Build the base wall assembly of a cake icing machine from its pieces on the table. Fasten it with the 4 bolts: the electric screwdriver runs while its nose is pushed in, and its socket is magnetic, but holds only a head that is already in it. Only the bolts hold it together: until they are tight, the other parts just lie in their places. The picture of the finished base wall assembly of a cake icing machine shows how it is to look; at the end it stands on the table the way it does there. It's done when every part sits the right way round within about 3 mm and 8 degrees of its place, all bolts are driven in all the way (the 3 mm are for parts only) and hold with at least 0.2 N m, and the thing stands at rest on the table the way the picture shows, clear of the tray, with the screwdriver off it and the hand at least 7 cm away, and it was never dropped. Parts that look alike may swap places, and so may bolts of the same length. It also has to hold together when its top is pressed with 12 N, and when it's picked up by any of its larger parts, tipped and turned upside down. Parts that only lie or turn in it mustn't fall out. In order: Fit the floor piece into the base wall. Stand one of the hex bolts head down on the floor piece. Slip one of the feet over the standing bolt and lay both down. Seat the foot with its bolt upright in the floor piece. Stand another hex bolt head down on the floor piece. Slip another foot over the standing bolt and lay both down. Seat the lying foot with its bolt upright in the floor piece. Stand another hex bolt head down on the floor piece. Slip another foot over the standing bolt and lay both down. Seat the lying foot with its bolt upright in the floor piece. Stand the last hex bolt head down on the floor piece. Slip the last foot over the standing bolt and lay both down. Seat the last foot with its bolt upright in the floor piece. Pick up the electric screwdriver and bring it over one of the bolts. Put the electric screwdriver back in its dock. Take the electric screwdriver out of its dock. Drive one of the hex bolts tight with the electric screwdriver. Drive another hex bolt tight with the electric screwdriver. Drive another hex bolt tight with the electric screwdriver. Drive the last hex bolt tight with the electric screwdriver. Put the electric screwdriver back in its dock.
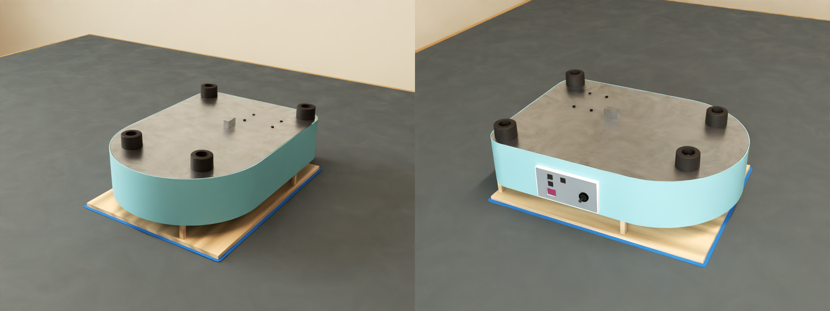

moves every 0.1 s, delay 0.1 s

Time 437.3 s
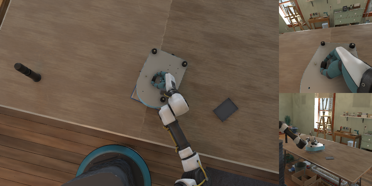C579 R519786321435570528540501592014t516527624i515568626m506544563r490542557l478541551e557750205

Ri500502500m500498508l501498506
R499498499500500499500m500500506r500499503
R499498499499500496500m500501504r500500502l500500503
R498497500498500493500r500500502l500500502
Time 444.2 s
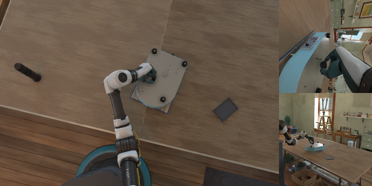C579 R517785322563573473540500592012t515527624i515563626m507544565r490541558l479541553e487766236

R501493498508500518500r500501499
R501494498508500518500
R501494498508500518500
R501495498508500518500
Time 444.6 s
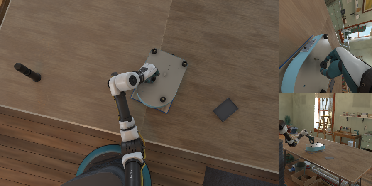C579 R517784322543588481540500592012t515527624i515563626m507544565r490542557l478541552e493767235

R501495498508501518500
R502495499507501518500
R502495499507500518500
R502496498508500518500
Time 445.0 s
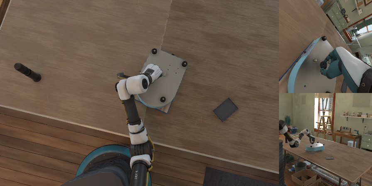C579 R517783322520598491540500592012t515527624i515563626m507544565r490542557l478541552e504768232

R502496498508500518500
R502496498508500518500
R502496498508500518500
R502497497508500518500
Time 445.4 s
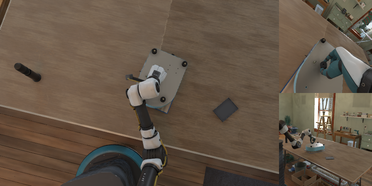C579 R517782322495600502540500592012t515527624i515563626m507544565r490542557l478541552e519768227

R501497497508500518500
R501497498508500518500
R501498498508500518500
R502498498508500518500
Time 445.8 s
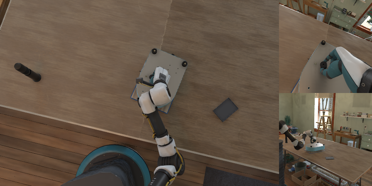C579 R516782322471595512540500592012t515527624i515563626m507544565r490542557l478541552e536764219

R502499498508500518500
R502498498507500517500
R501498498506500513500
R500498499504500509500
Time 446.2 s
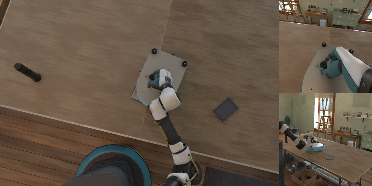C579 R516781322450584522540500592012t515527624i515563626m507544565r490542557l478541552e550755211

R499499499502500505500
hold
hold
hold
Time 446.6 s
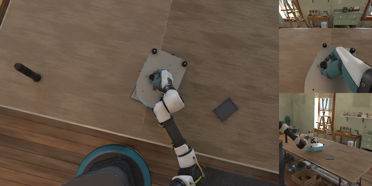C579 R516781322442578525540501592012t515527624i515563626m507544565r490542557l478541552e553753209

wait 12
Rt500509498
hold
hold
hold
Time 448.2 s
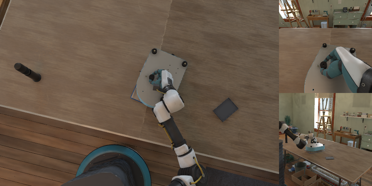C579 R516781322443578525540501592012t514527624i515563626m507544565r490542557l478541552e553753209

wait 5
R498498500501500500500t501509498
R492498503
R486498505502500500500
R483499507502500500500
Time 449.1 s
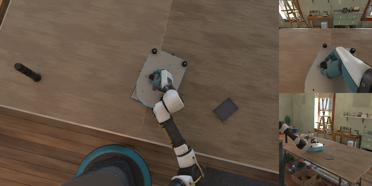C579 R515781323442578525540500592012t514527624i515563626m507544565r490542557l478541552e552754209

R485501506502500500500
R490503504
R496505501
R499504499
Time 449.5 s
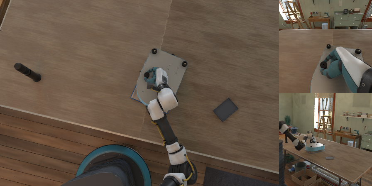C579 R510782325442577527540498592012t514527624i515563626m507544565r490542557l478541552e544761211

hold
hold
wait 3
R499499499
R499500499
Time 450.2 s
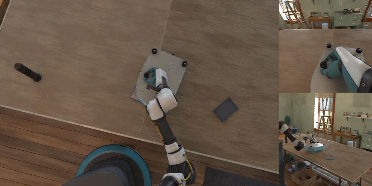C579 R510783325442577527540498592012t514527624i515563626m507544565r490542557l478541552e543761211

hold
Ri501492498
R499499500t502509498
R499500500
hold
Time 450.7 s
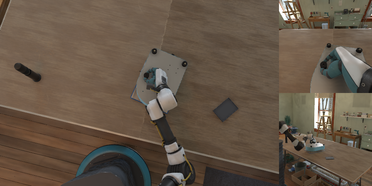C579 R510784325442577527540498592012t515527624i515563626m507544565r490542557l478541552e543762211

R499500499
R499500499t500509498
R499501499
R499502499
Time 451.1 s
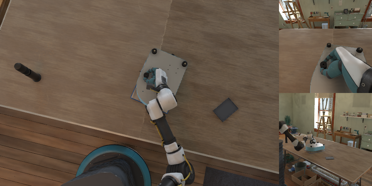C579 R510785325442577527540498592012t515527624i515563626m507544565r490542557l478541552e543762211

R499503499
R499502499
R500501499
R500500499
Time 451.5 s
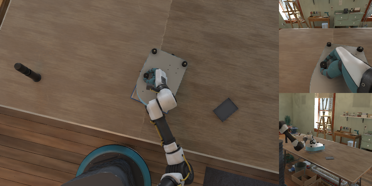C579 R510786325442577527540498592012t515527624i515564626m507544565r490542557l478541552e542763210

R499501499
hold
R499500499
R499498499
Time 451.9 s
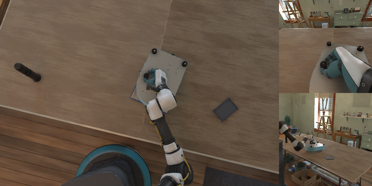C579 R510787325442577527540498592012t515527624i515564626m507544565r490542557l478541552e542763210

hold
hold
hold
hold
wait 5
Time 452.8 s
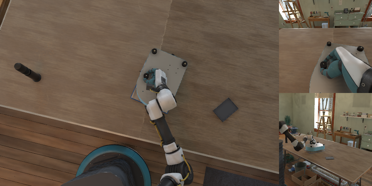C579 R510787325442577527540498592012t515527624i515564626m507544565r490542557l478541552e542763210

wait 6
R500496500501500499500
R497495501500500498500
R491496502
R486497504499500498500
R484498506499500497500
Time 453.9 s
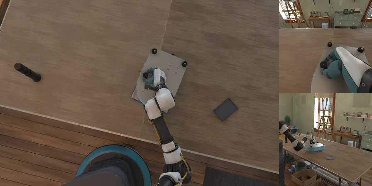C579 R508786326444578527540497592012t515527624i515564626m507544565r490542557l478541552e540764211

R485498506499500496500
R487498505498500495500
R490497503497500493500
R493496502495500489500
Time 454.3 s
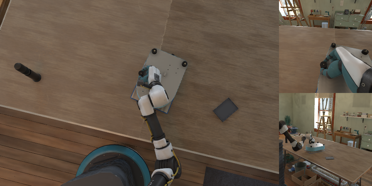C579 R503786329448582525540497592012t515527624i515564626m507544565r490542557l478541552e531768215

R494497501494500485500
R494497501493500483500
R494498501492500482500
R494497501492500481500
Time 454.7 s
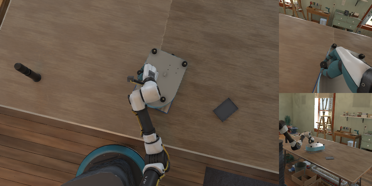C579 R501786329466592517539497592012t515527624i515564626m507544565r490542557l478541552e519770222

R494498501492500481500
R494498501492500482500
R494498501492500482500
R494499501492500481500
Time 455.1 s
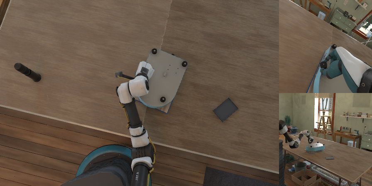C579 R500786330490599506538498592012t515527624i515564626m507544565r490542557l478541552e504770229

R493500501493500481500
R493500501493500482500
R494500501492500482500
R495501501492500481500
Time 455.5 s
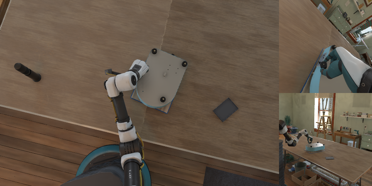C579 R499787330515599496538498593012t515527624i515564626m507544565r490542557l478541552e490768234

R495501501493500482500
R494501501493500482500
R494501500492500482500
R495502500492500482500
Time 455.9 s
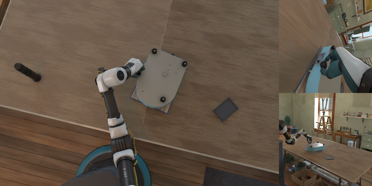C579 R498788330539591485538499593012t515527624i515564626m507544565r490542557l478541552e481764238

R496502500493500482500
R496502501493500482500
R496501501493500482500
R496498501493500484500
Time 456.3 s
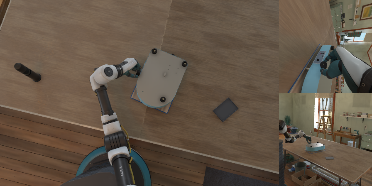C579 R497789331560576476538500593012t515527624i515564626m507544565r490542557l478541552e475759242

R496495500495499487500
R498491499497499492500
R501488498498500496500
R506488496
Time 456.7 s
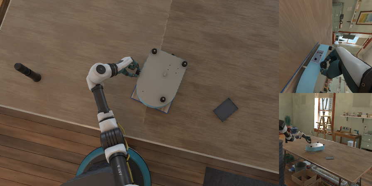C579 R497787331571564472537500593012t515527624i515564626m507544565r490542557l478541552e471755245

R510490494
R514495493
R515497493
R514499493
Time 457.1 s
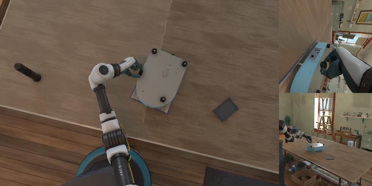C579 R501784329572563471537500593012t515527624i515564626m507544565r490542557l478541552e473756244

R513500492
R512499493
R509498494
hold
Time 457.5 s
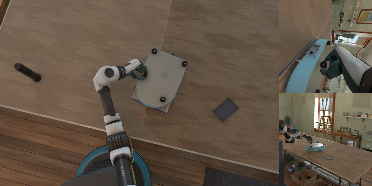C579 R507784327572563471537500593012t515527624i515564626m507544565r490542557l478541552e477760241

R501498498
hold
hold
hold
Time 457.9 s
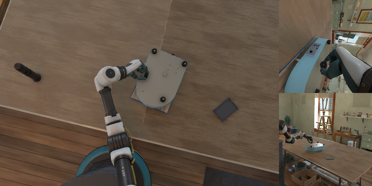C579 R507784326572563471537501593012t515527624i515564626m507544565r490542557l478541552e478761241

hold
hold
hold
hold
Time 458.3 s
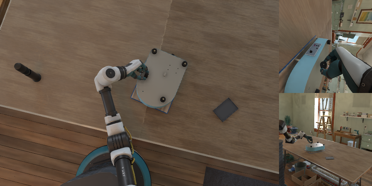C579 R507784326572563471537501593012t515527624i515564626m507544565r490542557l478541552e478761241

hold
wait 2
Rt501510498i502490498
R499501498t501513497i502487496m500501499l500500499
R500504498m500501498r500501499
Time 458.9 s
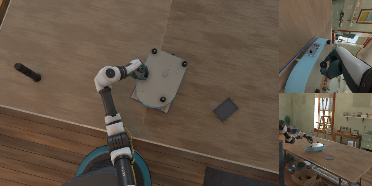C579 R507784326572563471537501593012t515527624i515564626m507544565r490542557l478541552e478761241

R500505499
R500503500
hold
Rt501511497i502490497
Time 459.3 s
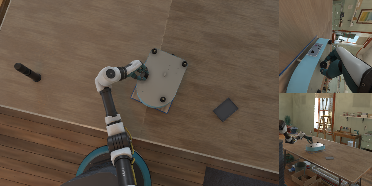C579 R507786326572563471537501593012t515527624i515563626m507545563r490543556l478542551e478761240

Rt501505499i501496499
Rt500499500i500501500
Rt500496500i499504500
Rt500494500i499506500
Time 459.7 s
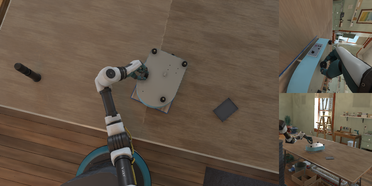C579 R507786326572563471537501593011t515528624i516563626m507545563r490543556l478542551e478761240

Rt500491500i500510500m500499504r500498504l500499503
Rt500495500i500508500m500500506r500499505l500499504
Rt500498500i500504500m500500506r500499505l500499504
Rt500501500m499500506r500499505l500499504
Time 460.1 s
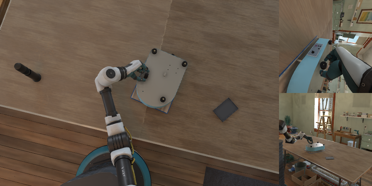C579 R507786326572563471537501593023t515520624i515572626m507544566r490542559l478541554e478761240

R500498498501500502500m499499505r500499504l501499504
R501497498503500506500m500500502r500499504
R502496498505500510500m500500502
R502495498506500514500l500500501
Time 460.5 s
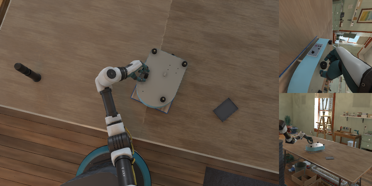C579 R508786326569566472537500593023t515521624i515573626m506544573r490541565l479539559e479762240

R502496497506500517500
R501496497507500518500
R502496497507500518500m500500501
R502496498508500518500
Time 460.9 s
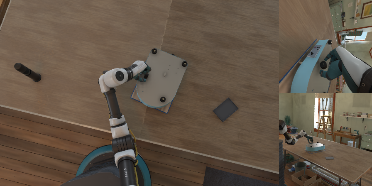C579 R508786326556580477537501593023t515521624i515573626m506544574r490540566l479539559e483764238

R502496498508500518500
R502497498507500518500
R503496497507500518500
R503496497507500518500
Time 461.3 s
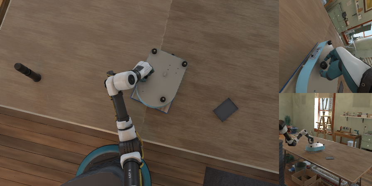C579 R508786326534593487537500593023t515521624i515573626m506544574r490540566l479539559e491767235

R503497497507501518500
R504497498507501518500
R503497498507500518500
R503497497508500518500
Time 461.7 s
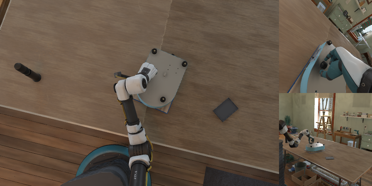C579 R509786326507600497538500593023t515521624i515573626m506544574r490540566l479539559e502769231

R503498497508500518500
R503499497507500518500
R502499498507500518500
R502499498507500518500
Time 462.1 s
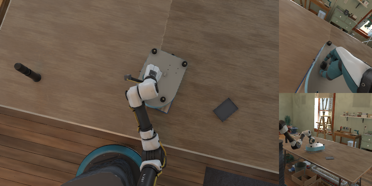C579 R509786325482598507538500593023t515521624i515573626m506544574r490540566l479539559e517769225

R503499497508500519500
R503499497508500519500
R503499497508500518500
R502500498507500518500
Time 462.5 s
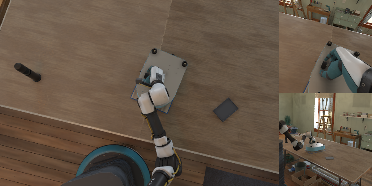C579 R509786325458589517538500593023t515521624i515573626m506544574r490540566l479539559e533766217

R502500498507500518500
R502500498507500517500
R502500498506500513500
R501500498504500509500
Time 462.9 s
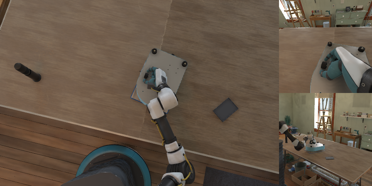C579 R509786325440577524538500593023t515521624i515573626m506544574r490540566l479539559e544761211

R500499498502500505500
hold
hold
hold
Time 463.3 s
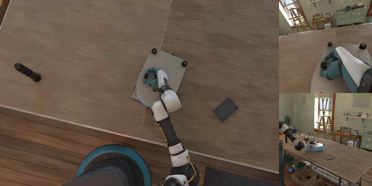C579 R510786325432568528538500593023t515521624i515573626m506544574r490540566l479539559e547760209

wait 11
R500500499
hold
R500500499
hold
hold
Rt500505500i500494500
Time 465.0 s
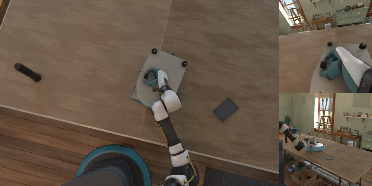C579 R510786325432568527538500593023t515521624i515573626m506544574r490540566l479539559e547760208

hold
Ri500494500
Rt500504500i500494500
Ri500494500
